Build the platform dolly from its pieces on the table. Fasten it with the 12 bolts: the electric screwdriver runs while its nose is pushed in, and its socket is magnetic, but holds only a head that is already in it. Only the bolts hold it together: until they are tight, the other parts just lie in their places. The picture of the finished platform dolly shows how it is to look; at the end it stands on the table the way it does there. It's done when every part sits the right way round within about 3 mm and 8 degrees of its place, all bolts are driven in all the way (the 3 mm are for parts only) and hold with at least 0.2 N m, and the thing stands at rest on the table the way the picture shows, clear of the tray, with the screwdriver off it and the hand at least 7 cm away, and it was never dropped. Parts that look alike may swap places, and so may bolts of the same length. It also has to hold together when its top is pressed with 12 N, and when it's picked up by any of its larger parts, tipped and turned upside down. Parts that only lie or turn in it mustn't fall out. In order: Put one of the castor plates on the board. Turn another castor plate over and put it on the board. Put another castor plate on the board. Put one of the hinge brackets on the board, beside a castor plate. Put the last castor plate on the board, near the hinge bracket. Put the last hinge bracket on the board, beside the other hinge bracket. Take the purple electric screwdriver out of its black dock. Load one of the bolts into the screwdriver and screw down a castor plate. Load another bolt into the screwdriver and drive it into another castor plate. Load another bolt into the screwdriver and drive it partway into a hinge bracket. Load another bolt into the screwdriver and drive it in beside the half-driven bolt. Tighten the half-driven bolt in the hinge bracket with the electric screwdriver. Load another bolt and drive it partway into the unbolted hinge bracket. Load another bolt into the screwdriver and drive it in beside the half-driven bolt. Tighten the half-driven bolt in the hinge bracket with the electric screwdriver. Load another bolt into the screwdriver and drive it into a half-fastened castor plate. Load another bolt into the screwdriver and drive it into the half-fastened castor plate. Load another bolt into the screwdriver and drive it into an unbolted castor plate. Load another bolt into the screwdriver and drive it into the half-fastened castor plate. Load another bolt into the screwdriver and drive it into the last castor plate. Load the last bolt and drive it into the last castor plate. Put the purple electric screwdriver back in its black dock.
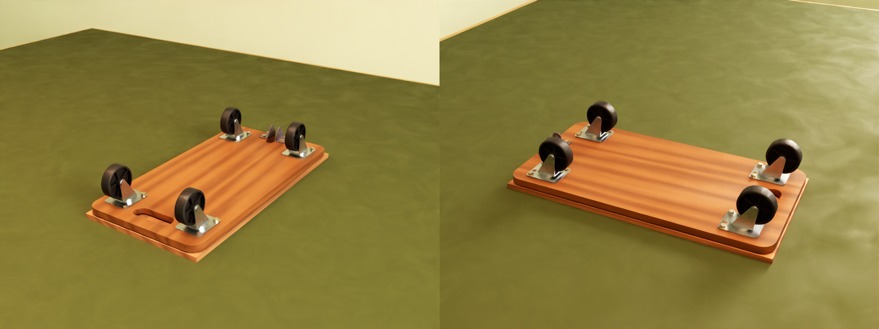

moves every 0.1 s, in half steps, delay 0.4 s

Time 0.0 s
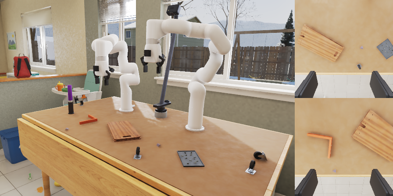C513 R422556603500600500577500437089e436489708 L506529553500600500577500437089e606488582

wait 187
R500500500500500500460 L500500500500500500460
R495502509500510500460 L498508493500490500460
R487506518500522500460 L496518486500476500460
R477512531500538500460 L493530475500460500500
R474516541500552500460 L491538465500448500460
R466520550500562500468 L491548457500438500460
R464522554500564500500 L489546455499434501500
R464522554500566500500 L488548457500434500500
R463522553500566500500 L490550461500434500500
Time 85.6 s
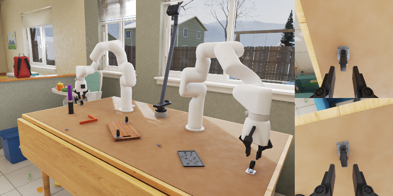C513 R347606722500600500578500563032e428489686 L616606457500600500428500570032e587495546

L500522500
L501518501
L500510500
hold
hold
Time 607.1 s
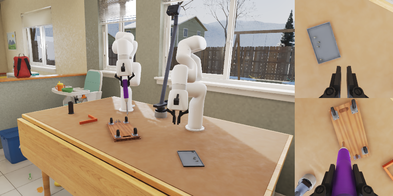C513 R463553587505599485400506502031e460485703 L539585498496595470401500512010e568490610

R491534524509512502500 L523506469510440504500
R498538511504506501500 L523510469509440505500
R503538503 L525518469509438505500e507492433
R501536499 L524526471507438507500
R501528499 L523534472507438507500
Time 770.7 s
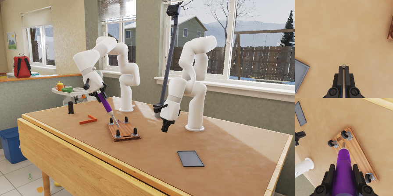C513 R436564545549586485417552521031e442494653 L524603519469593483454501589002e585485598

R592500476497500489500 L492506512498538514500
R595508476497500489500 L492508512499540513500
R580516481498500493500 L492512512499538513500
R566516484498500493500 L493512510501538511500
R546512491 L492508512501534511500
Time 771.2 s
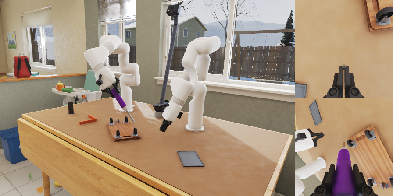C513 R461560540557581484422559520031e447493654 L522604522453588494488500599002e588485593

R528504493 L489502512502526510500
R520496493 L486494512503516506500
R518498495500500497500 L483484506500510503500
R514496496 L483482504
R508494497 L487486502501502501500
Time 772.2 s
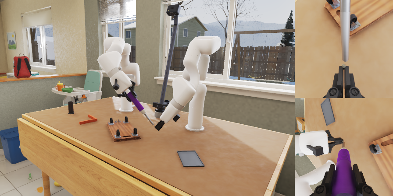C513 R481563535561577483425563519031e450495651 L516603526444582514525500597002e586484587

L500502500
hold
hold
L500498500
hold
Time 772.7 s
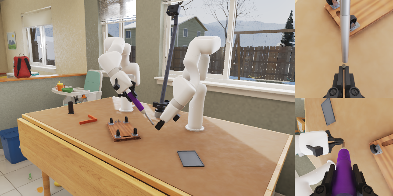C513 R480563535561577482425564519031e450495651 L517603527444582514525500597002e586484588

L500500500
L500502500
hold
L500498500
hold
L500500500
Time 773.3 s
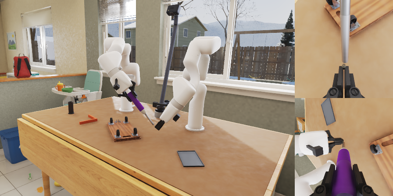C513 R480563535561577482425564519031e450495651 L517603527444582514525500597002e586484588

L500502500
hold
hold
L500498500
L500500500
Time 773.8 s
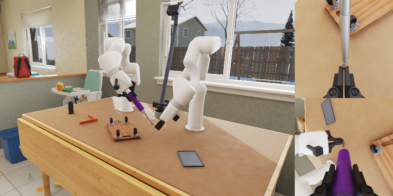C513 R480563535561577482425564519031e450495651 L517603527444582514525500597002e586484588

hold
hold
L500498500
hold
L500500500
L499502501
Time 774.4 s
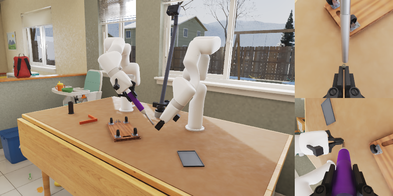C513 R480563535561577482425564519031e450495651 L517603526444582514525500597002e586484588

L494498503
L492492506
L493490505
L494492500
L494492497
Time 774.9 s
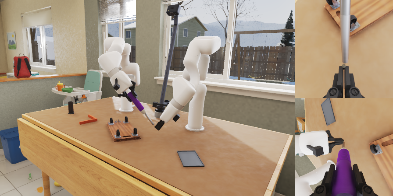C513 R480563535561577482425564519031e450495651 L516602527444582514525500597002e586484588

L494492497
hold
hold
L497496500
hold
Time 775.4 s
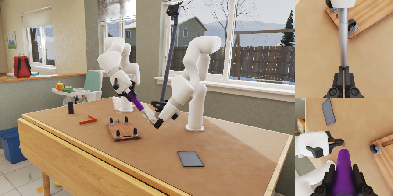C513 R480563535561577482425564519031e450495651 L515601527444582514525500597002e587484589

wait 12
L497498500
L497500500
L497502500
L496500502
R504502501496494499500
R504500501489484501500 L499496501
R504502501478472504500 L503494500
R504502501466458507500
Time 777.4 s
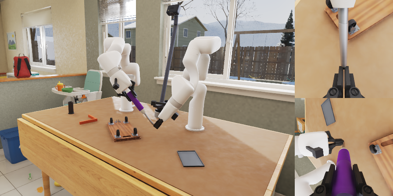C513 R480563535561577482425563519031e450495651 L514601527444582514525500597002e586484588

R504504501455444511500
R504504501445432513500
R504504501444430514500
R504502501447436514500
R503502500454444512500
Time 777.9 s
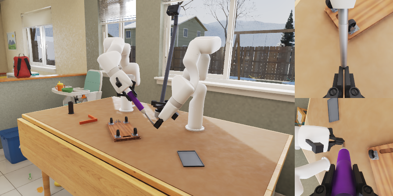C513 R480562536562576482422561486031e449495651 L515601527444582514525500597002e587484589

R501502499469462507500
R501502499482476505500
R503502500492490503500
hold
hold
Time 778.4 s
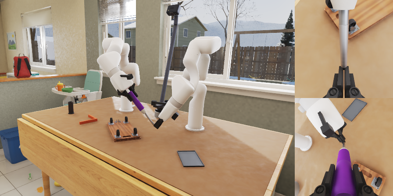C513 R480563536564575483444530423031e447495651 L515601527444582514524500597002e587484589

hold
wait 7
R503504500507508498500 L499498501
R501504499514520496500
R501504499527534494500 L500498500
R501502499538550491500
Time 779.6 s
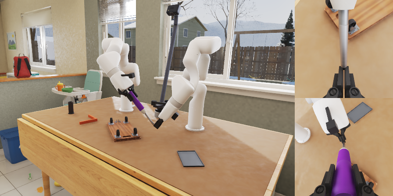C513 R481562536564575483450524417031e447495651 L515601527444582514525500597002e587484589

R501504499549562488500 L496498499
R499502499557572487500e517498499
R501502499557572487500 L494498500
R503502500552566488500 L497498503
R503504500542552489500
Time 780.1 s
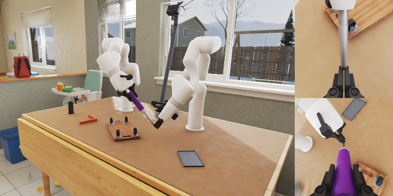C513 R480563536563575483431545443031e448495651 L515601527444582514525500597002e587484589

R503502500528536493500 L500496500
R503502500515520498500
R503500500507510498500
hold
R503502500
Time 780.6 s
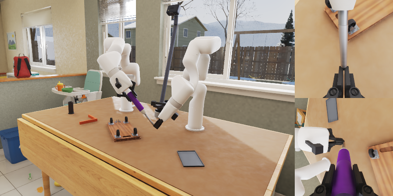C513 R480563535562577483424564511031e450495651 L515601528444582514525500597002e587484589

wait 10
R503502500500500500500
R503502500493492502500
R503502500483482504500 L501496499
R503502500472466507500
R503500500461452510500 L501496499
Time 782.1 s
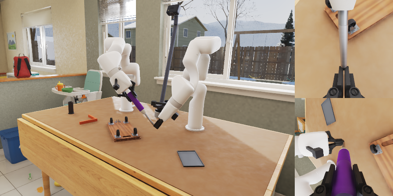C513 R480563535561577483425564519031e451495651 L515601528444582514525500597002e587484589

R501500501451440512500 L499498499
R501500501444432514500 L496500499
R501500501447432514500 L497500500
R503500500451436512500 L500500503
R501498501462452509500 L501498501
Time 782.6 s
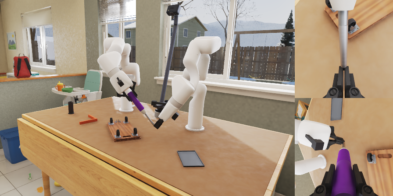C513 R480563536563576482423557471031e449495651 L515601527444582514525500597002e587484589

R500498500473468506500 L500496500
R500498500485482502500
hold
hold
hold
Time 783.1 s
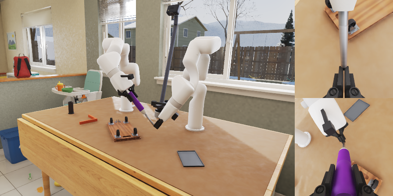C513 R481563536563575483447526419031e448495651 L515601527444582514525500597002e587484589

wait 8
R500498500
hold
hold
hold
hold
hold
L500500500500500500514
L500500500500500500506
hold
hold
L507508498
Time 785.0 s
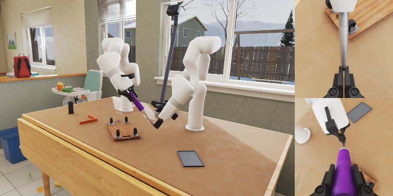C513 R481563536564575483449525417031e448495651 L515601527444582514525500597002e587484589

L518524495
R497494500500504503500 L532530489500498497500
R490488502502512507500 L541526478497494494500
R483476501503524511500 L542498463497488489500
R472468501508536515500 L542464451498482482500
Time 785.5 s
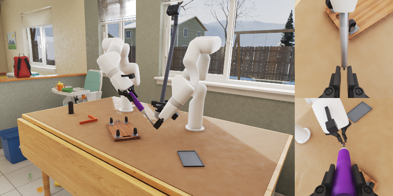C513 R481563536564575483449525417031e448495651 L516602527444582514525500597012e586484587

R467468500512542519500 L535440437496476478500
R464472497514544521500 L536446433497472470500
R462480498515546522500 L539460427498470469500
R463486499515546519500 L542470424500470467500
R465492500516544518500 L544470424503470467518
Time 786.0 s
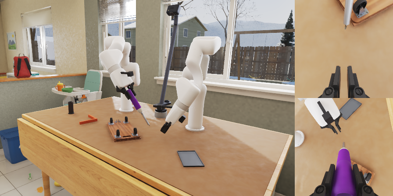C513 R476558536551582475431522431031e451491657 L526601518451587507514500599012e588484591

R463496502519544517500 L543456420503468467500
R466498502522546517500 L543452423504470469500
R469496502522544515500 L540452429507472471500
R466496502523544513500 L534462442507476477500
R463496502523542510500 L524474459505484483500
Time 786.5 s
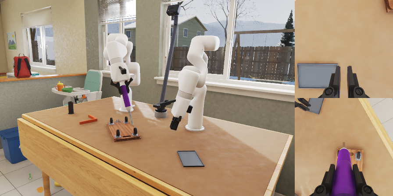C513 R466555536522594473406514470031e454491659 L538590498478597497486500599012e583484588

R469506504523536507500 L513488477504492490500
R475524504519528506500
R485540505513520504500
R495550506
R500548503501502501500
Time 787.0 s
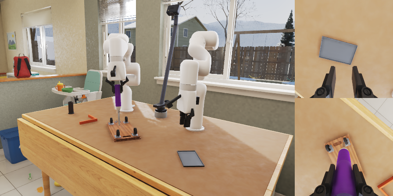C513 R457554537503599490401504512031e455496649 L547581483499600499465500594030e579484578

R500542500
R501528499
L500498500
hold
hold
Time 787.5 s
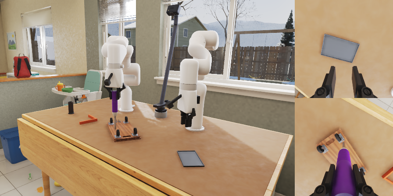C513 R454566538499600498403500525031e455498646 L547581482500600500465500594030e579484578

hold
hold
hold
hold
hold
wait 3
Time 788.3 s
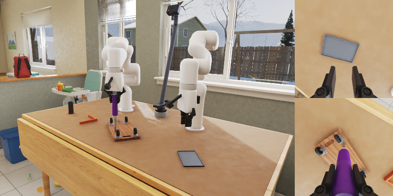C513 R454568538499600498403500524031e455498646 L547580482500600500465500594030e579484578

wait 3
R500500500
R498506496
R498512493
R498512496
R500506497
R499504499
R499504501
hold
hold
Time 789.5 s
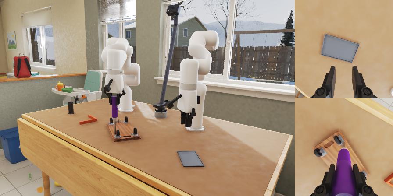C513 R454571536499600498403500524031e455499644 L547580482500600500465500594030e579484578

R500498500
hold
hold
hold
hold
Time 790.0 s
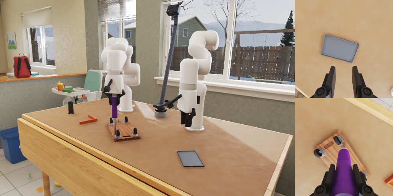C513 R454572536499600497403500524031e455499645 L547580482500600500465500594030e579484578

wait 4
R499502501
R500508503
R500510503
R500514503
hold
R500512503
R500512503
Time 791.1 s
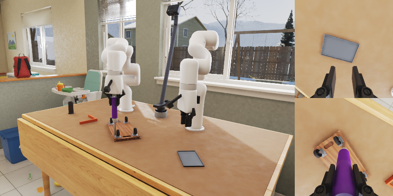C513 R454572537499600497403500525031e455499645 L547580482500600500465500594030e579484578

hold
hold
hold
hold
R500512503
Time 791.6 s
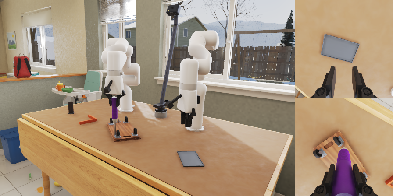C513 R454573537499600497403500524031e455499645 L547580482500600500465500594030e579484578

R500514503
hold
hold
hold
R500514503
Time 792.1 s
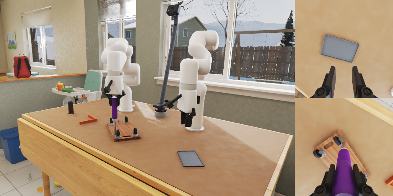C513 R454573537499600497403500524031e455499645 L547580482500600500465500594030e579484578

hold
hold
R500514503
hold
R500516503
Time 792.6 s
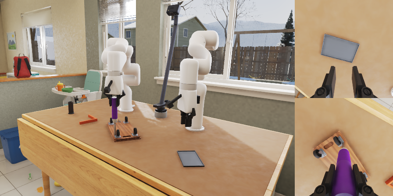C513 R454573537499600497403500524031e455499645 L547580482500600500465500594030e579484578

hold
hold
hold
hold
hold
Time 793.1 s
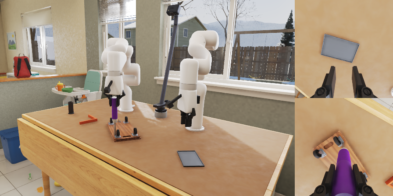C513 R454573537499600497403500524031e455499645 L547580482500600500465500594030e579484578

R500516503
hold
hold
hold
hold
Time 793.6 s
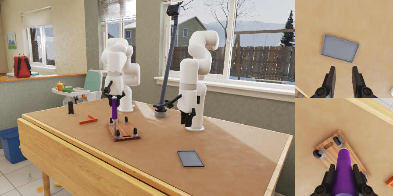C513 R454574537499600497403500524031e455499645 L547580482500600500465500594030e579484578

hold
R499516504
hold
hold
hold
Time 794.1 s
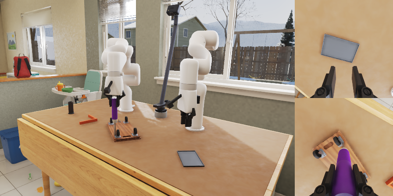C513 R454574537499600497403500524031e455499645 L547580482500600500465500594030e579484578

hold
hold
hold
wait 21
R500516503
hold
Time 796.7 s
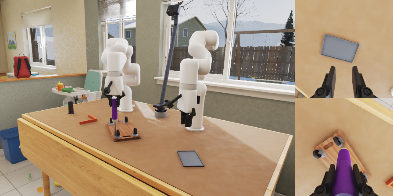C513 R454574537500600497403500524031e455499645 L547580482500600500465500594030e579484578

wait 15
R496510504501500499500
R490504505501500496500
R475504507500500492500
R459510509498500485500
R450512511496502480500
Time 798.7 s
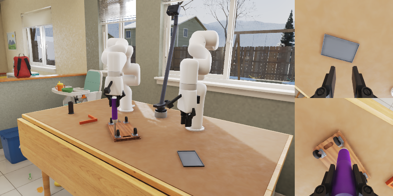C513 R454574537500600497403500524031e455499645 L547580482500600500465500594030e579484578

R450516511495502479500
R451518512495500479500
R451520512495500479500
R454524515495500479500
R457526518495502479500
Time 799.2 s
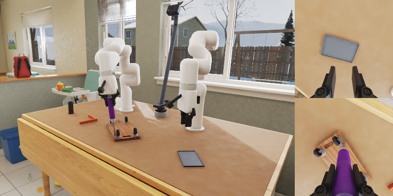C513 R446574538515599493404516524031e449497648 L547580482500600500465500594030e579484578

R462528515496502480500
R467528510498500482500
R480516504498498487500
R494502503498500493500
R503488500500500497500
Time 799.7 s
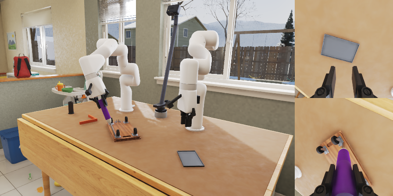C513 R434577542540591486412542522031e440497649 L547580482500600500465500594030e579484578

R503476500
R499458499
R494446500
R490432508500500500500
R485424522
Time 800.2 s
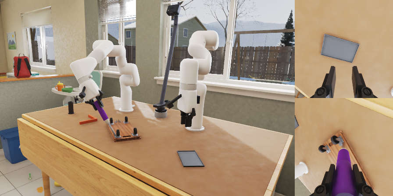C513 R430578542548586485416550521031e438498649 L547580482500600500465500594030e579484578

R465430544502500504500
R451446566502500507500
R446462578503500508500
R443464583502500510500
R442466582502500510500
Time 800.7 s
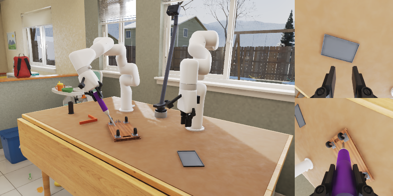C513 R428562546548587485416550521031e439495654 L547580482500600500465500594030e579484578

R442472582505500510500
R438478584505500510500
R434478578502500510500
R433486580503500511500
R437494575505500510500
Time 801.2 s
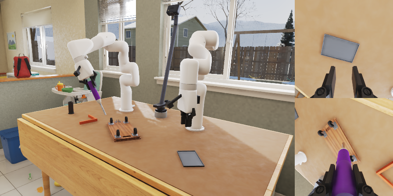C513 R413552567540591487412542522031e442488669 L547580482500600500465500594030e579484578

R441498576505498510500
R440498581502500510500
R442496579502500510500
R440498584503500511500
R440494584503500511500
